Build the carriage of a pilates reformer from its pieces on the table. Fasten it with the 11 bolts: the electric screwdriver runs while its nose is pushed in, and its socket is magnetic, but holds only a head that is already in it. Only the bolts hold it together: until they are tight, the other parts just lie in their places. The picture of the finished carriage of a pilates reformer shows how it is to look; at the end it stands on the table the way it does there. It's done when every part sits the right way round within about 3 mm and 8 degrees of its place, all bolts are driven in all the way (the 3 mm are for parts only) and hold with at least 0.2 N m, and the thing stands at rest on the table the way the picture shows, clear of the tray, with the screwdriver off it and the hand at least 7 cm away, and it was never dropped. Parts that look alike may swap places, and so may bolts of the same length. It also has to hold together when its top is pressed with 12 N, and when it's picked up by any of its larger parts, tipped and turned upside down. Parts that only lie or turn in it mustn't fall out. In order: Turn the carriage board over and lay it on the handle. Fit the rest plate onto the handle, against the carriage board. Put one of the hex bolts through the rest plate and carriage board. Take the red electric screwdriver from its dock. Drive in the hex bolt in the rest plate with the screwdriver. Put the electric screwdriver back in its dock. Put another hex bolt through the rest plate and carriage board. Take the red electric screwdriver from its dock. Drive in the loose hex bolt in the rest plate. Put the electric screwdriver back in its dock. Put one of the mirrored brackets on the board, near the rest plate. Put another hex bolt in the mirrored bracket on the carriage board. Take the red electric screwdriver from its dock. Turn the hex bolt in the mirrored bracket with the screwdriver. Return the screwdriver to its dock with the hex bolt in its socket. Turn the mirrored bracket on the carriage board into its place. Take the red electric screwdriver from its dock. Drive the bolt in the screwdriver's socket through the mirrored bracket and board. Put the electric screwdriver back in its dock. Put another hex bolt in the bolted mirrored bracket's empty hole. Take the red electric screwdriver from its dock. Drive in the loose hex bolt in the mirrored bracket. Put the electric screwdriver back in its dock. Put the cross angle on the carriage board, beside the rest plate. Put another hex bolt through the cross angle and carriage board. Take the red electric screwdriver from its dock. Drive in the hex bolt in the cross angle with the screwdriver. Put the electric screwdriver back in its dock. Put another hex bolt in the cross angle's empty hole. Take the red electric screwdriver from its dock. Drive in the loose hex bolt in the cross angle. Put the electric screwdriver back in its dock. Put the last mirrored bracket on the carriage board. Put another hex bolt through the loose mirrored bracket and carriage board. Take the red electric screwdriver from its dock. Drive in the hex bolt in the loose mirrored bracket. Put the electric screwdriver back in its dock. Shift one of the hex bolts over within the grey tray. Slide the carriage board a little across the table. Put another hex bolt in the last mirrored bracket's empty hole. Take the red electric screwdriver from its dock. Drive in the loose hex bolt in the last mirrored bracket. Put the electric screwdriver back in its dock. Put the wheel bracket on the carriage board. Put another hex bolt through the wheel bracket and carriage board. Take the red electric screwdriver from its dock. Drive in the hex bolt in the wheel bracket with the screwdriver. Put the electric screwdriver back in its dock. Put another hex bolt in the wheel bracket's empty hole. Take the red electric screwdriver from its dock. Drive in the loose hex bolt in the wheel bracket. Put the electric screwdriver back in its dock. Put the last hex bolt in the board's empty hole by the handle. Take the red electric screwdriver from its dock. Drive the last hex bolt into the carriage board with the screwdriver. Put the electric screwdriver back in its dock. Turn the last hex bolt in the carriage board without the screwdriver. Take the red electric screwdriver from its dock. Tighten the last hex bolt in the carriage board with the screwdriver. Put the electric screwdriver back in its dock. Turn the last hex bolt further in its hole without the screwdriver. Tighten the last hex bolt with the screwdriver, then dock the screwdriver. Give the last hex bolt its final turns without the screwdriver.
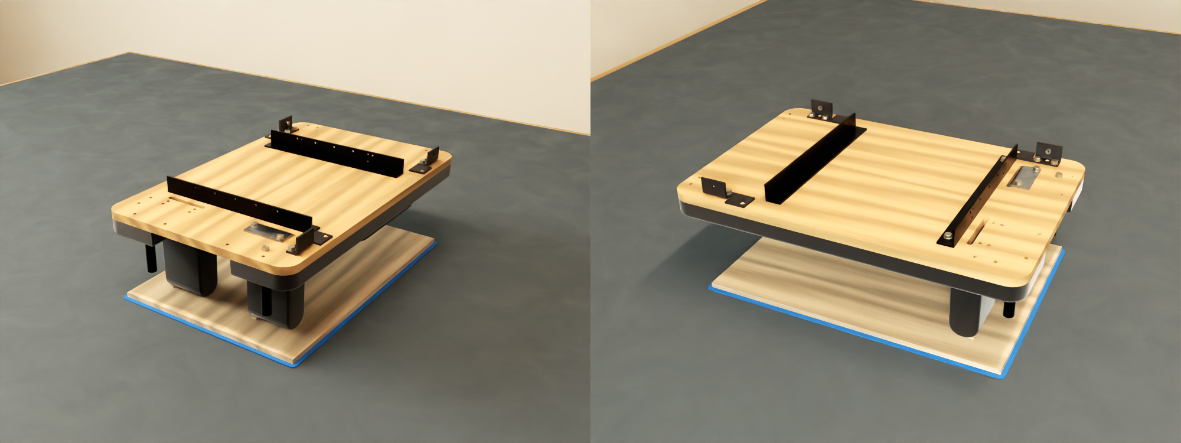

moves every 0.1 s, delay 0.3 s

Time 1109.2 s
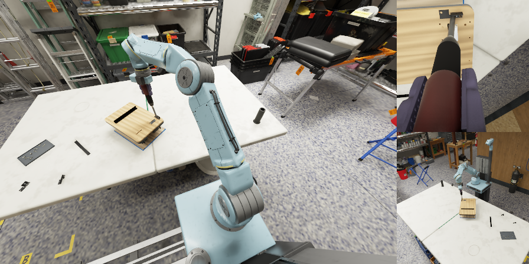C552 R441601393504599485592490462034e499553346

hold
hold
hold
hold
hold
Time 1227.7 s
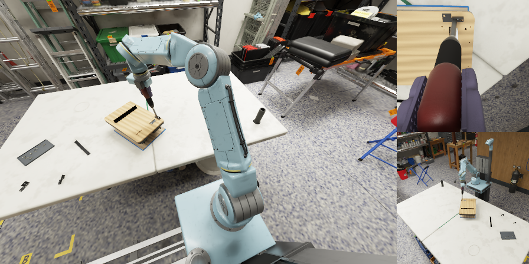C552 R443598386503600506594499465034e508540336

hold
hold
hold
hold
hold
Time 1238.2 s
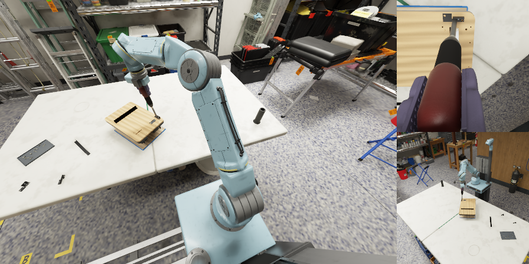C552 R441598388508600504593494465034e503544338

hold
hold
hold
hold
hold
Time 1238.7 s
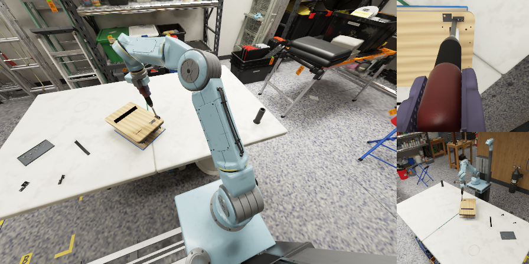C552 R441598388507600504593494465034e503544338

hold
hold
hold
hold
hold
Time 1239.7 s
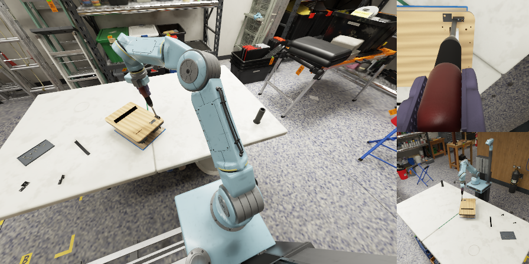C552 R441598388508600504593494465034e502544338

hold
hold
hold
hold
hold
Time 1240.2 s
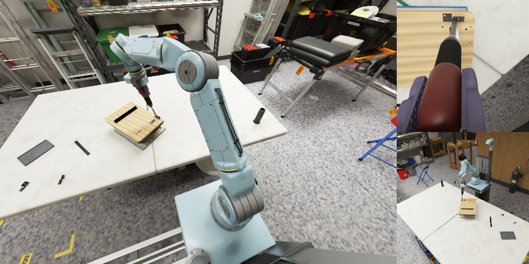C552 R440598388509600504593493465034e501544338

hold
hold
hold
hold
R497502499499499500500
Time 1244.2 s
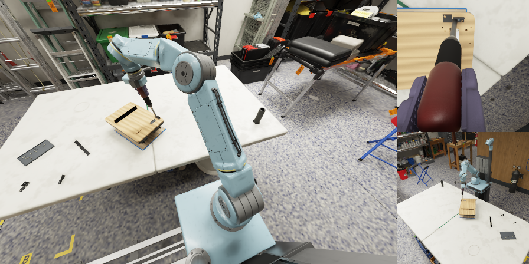C552 R439598388512599505593491465034e499545338

hold
hold
hold
hold
hold
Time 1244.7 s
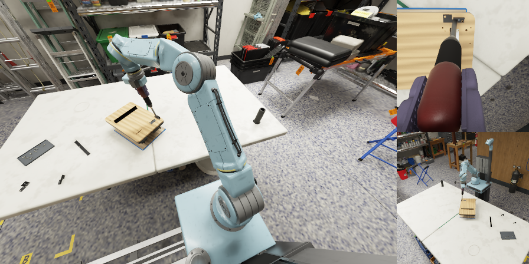C552 R439598388512599505593491465034e499545338

hold
hold
hold
hold
hold
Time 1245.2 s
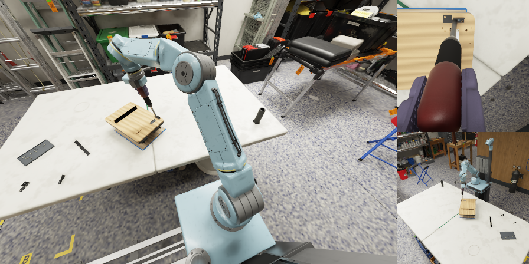C552 R439598388512599506593491465034e499545338

hold
hold
hold
hold
hold
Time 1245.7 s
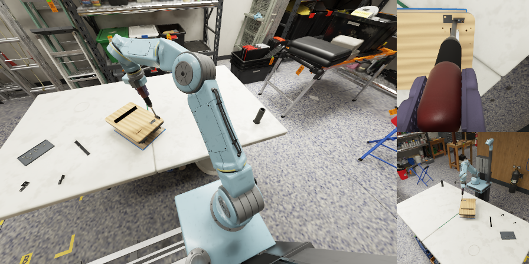C552 R439598388512599506593491465034e499545338

hold
hold
hold
hold
hold
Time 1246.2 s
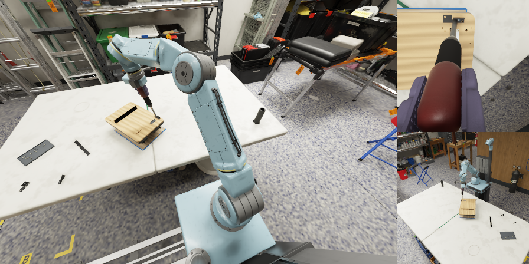C552 R439598388512599505593491465034e499545338

hold
hold
hold
hold
hold
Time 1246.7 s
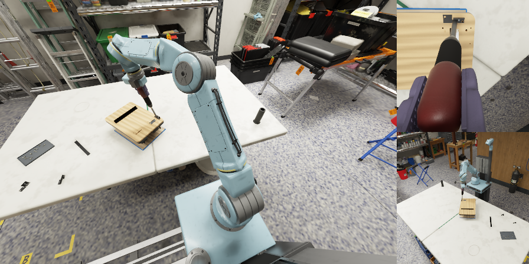C552 R439598388512599506593491465034e499545338

hold
hold
R498503498498500501500
hold
hold
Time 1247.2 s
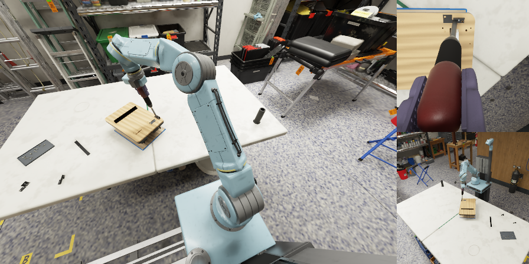C552 R439598388512599506593491465034e499545338

hold
hold
hold
hold
hold
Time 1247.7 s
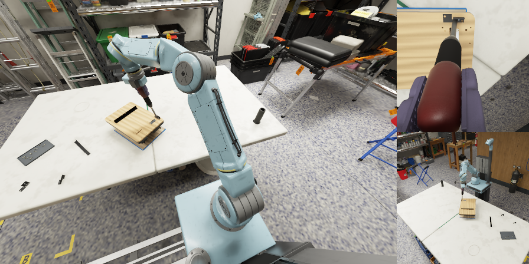C552 R439598388512599505593491465034e499545338

hold
hold
hold
hold
hold
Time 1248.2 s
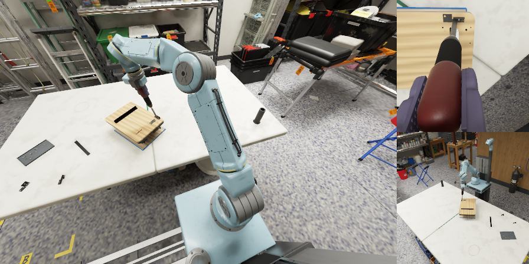C552 R439598388512599505593491465034e499545338

hold
hold
hold
hold
hold
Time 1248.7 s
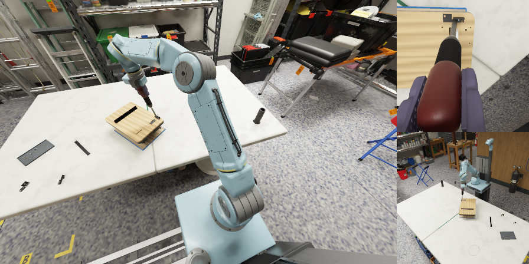C552 R439598388512599505594491466034e499545338

hold
hold
R498503499499501501500
R499503499499501502500
R500502499499501503500
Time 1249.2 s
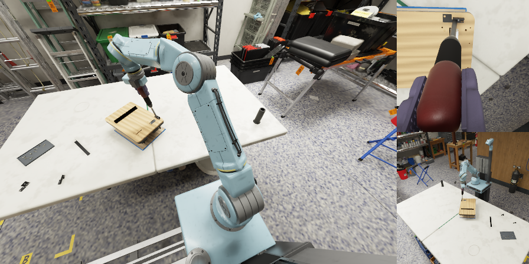C552 R439598388512599505594491466034e499545338

R500501499
R500501499499501503500
R500501500499500503500
hold
hold
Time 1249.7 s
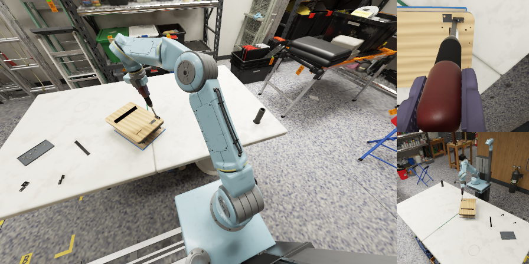C552 R440598388510599504593492465034e501545338

hold
hold
hold
hold
hold
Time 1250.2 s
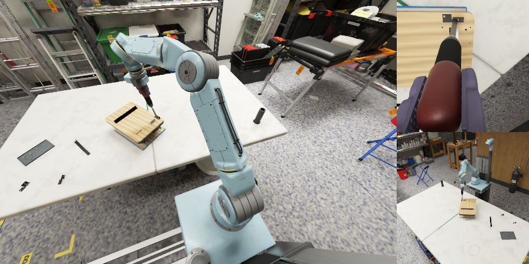C552 R440597388509600503593493465034e501544338

hold
hold
hold
hold
hold
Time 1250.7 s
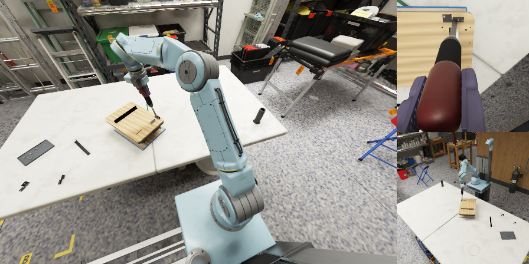C552 R440597388509600504593493465034e501544338

R498501499
hold
hold
hold
hold
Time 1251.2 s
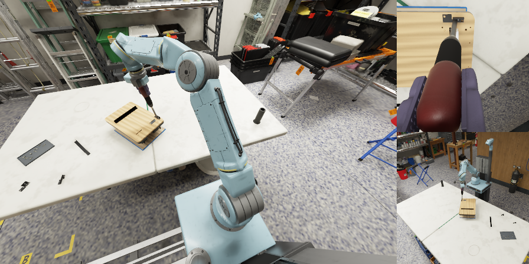C552 R440597388509600504593493465034e501544338

hold
hold
hold
hold
hold
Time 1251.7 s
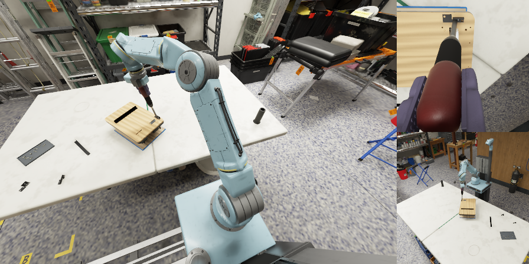C552 R440597388509600504593493465034e501544338

hold
hold
hold
hold
hold
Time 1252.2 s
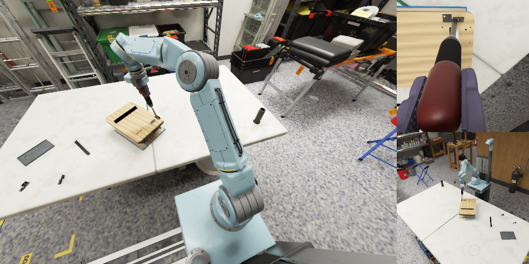C552 R440597388509600503593493465034e501544338

hold
hold
hold
hold
hold
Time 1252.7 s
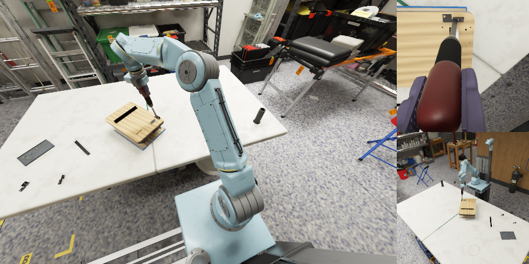C552 R440597388509600504593493465034e501544338

hold
hold
hold
hold
hold
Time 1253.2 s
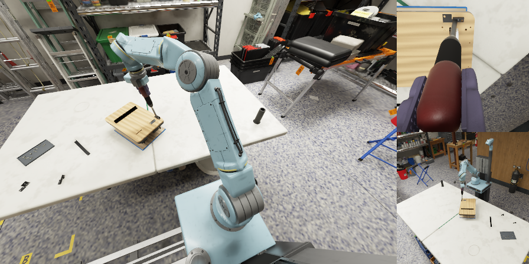C552 R440597388509600504593493465034e501544338

hold
hold
R498501499499500502515
R499502499499500502505
R499502500
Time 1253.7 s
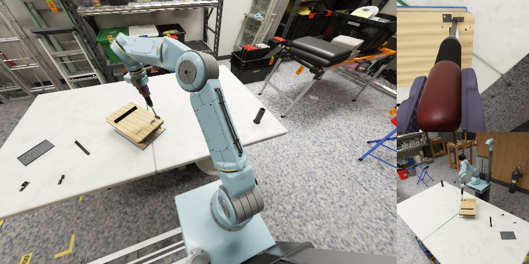C552 R440597388509600504593493465034e501544338

R501501501
R501502500500500500500
R501503500
R501503499499501499500
R501503499
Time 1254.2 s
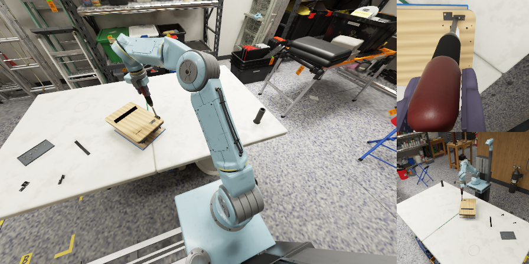C552 R440598388508600503593494465039e502544339

hold
hold
hold
hold
hold
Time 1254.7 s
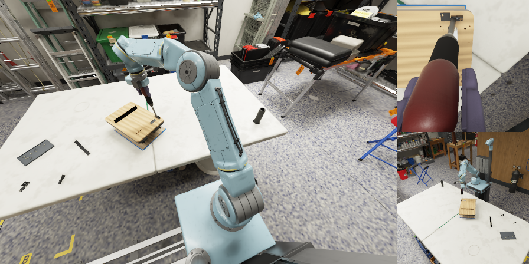C552 R441599388509600502593492464039e502545339

hold
hold
hold
hold
hold
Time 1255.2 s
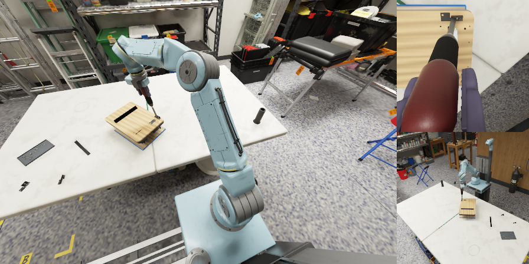C552 R441599388509600502593492464039e502545339

hold
hold
hold
hold
hold
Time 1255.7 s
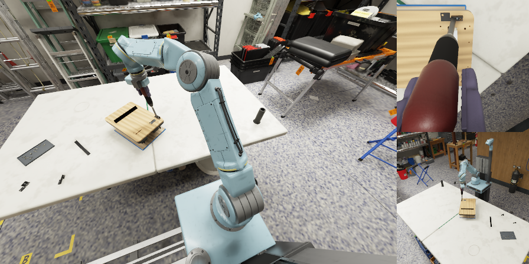C552 R441599388509600502593492464039e502545339

hold
hold
hold
hold
hold
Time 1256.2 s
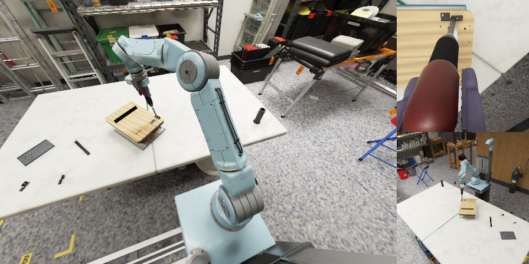C552 R441599388509600502593492464039e502545339

hold
R500499502
R500497506
R501497507
hold
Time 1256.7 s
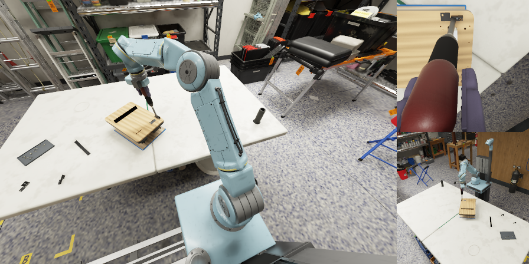C552 R441599388509600502593492464039e502545339

hold
R499500500500500500486
hold
R500500500
hold
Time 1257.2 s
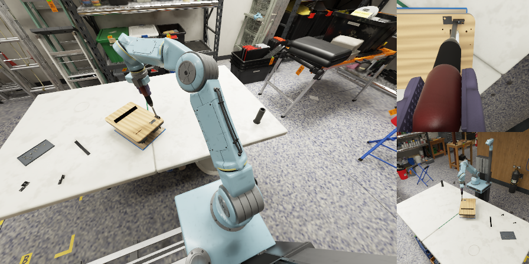C552 R441598390509600502593492464039e501546340

hold
hold
hold
hold
hold
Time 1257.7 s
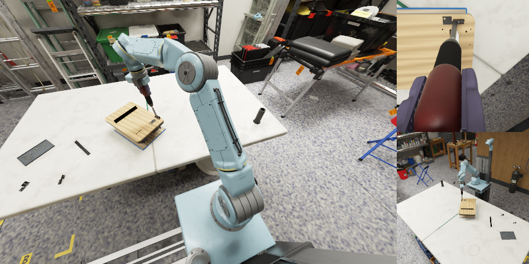C552 R441598390509600502593492464034e501546340

hold
hold
hold
hold
hold
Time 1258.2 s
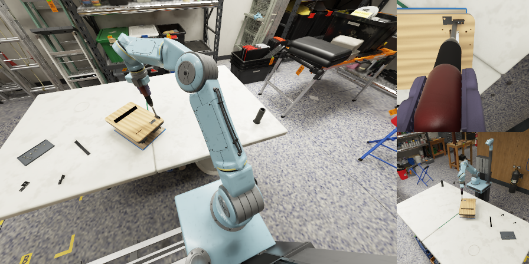C552 R441598390509600502593492464034e501546340

hold
hold
hold
hold
hold
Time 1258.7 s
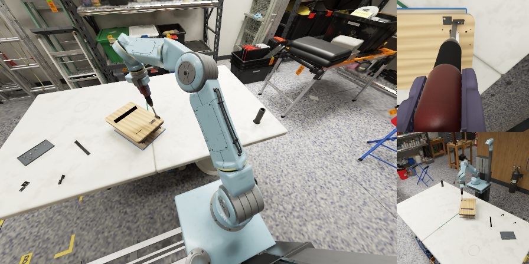C552 R441598390509600502593492464034e501546340

hold
hold
hold
hold
hold
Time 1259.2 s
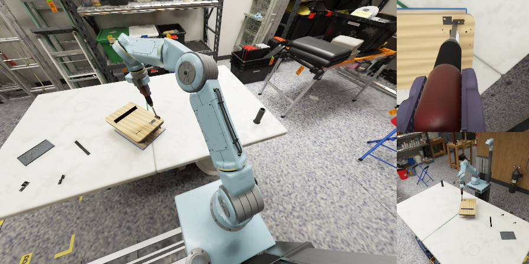C552 R441598390509600502593492464034e501546340

hold
hold
hold
hold
hold
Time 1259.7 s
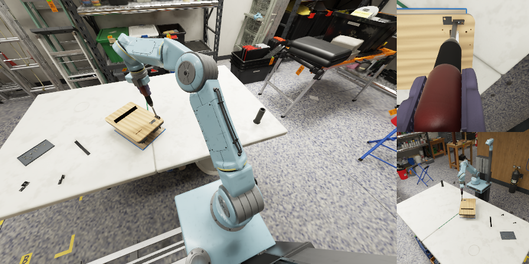C552 R441598390509600502593492464034e501546340

hold
R500500501
R500500502499500501500
R500500503498500501500
R501500502
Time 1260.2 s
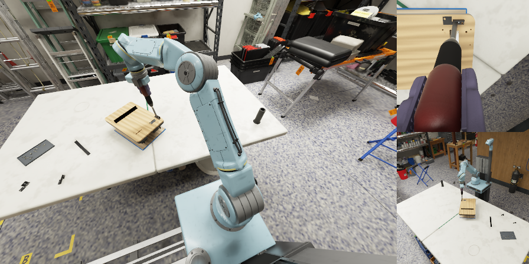C552 R441598390509600502593492464034e501546340

R501500502498500501500
R500500503
hold
hold
hold
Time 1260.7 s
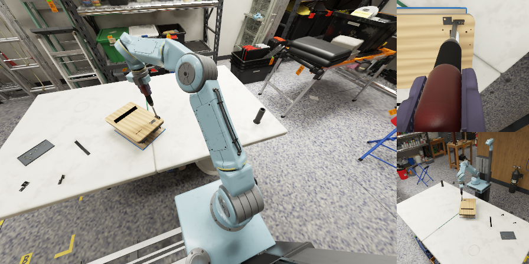C552 R441598391508600499593492464034e501547341

hold
hold
hold
hold
hold
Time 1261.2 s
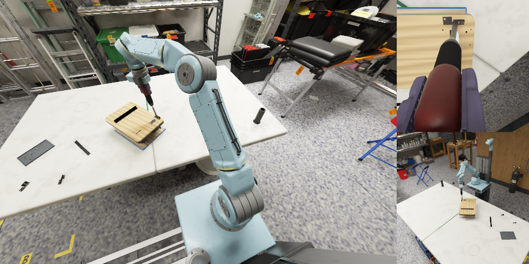C552 R441598391509600499593491465034e500548341

hold
hold
hold
hold
hold
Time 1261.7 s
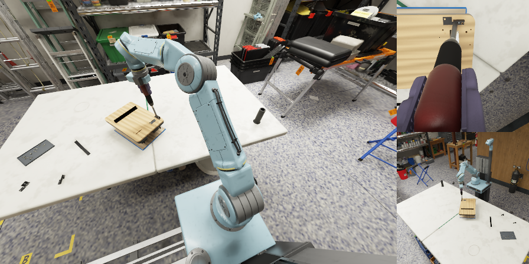C552 R441598391509600499593491465034e500548341

hold
hold
hold
hold
hold
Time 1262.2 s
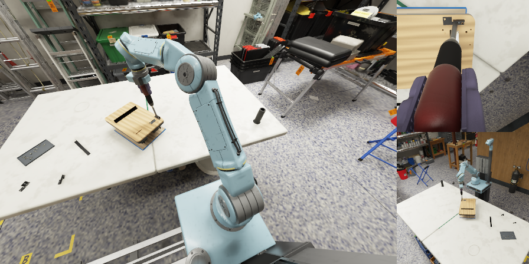C552 R441598391509600499593491465034e500548341

hold
hold
hold
hold
hold
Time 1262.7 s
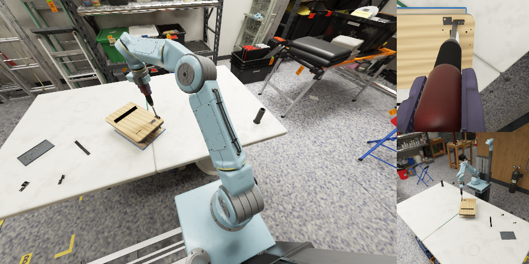C552 R441598391509600499593491465034e500548341

R500500501499500501500
R501500502
R501500503498500502500
R502500503
R502500503
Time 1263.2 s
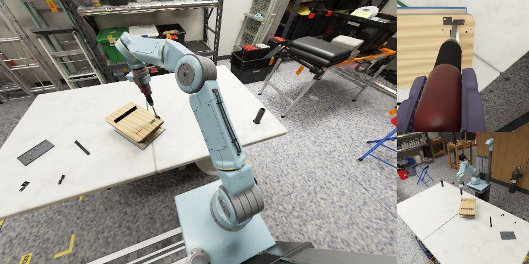C552 R441598392508600498593492465034e500548341

R502499503498501502500
hold
R501500501499500502500
hold
hold
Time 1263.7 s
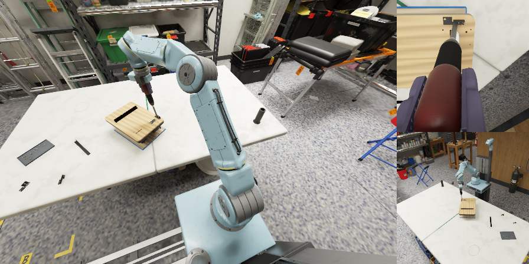C552 R442598393507600496593492464034e501548342

hold
hold
hold
hold
hold
